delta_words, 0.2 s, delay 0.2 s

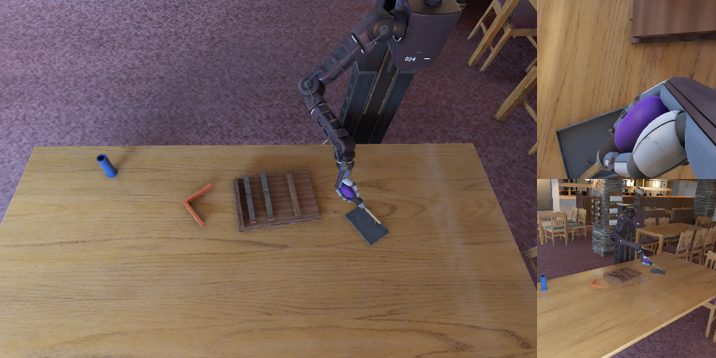R 337 1092 596, 63 38 -68, -60 79 -12, 21, tips 12 22 104, 19 54 105, 5 57 104, -8 36 47, -18 35 43. Base. Camera 1180, 1 85 52, 100 -2 0

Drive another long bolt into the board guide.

R left 4 down 8 away 4 tipaway 2 cw 2 tipright 4 close 15t501517495i500494499m501489496r500499500l500499500 B500500500
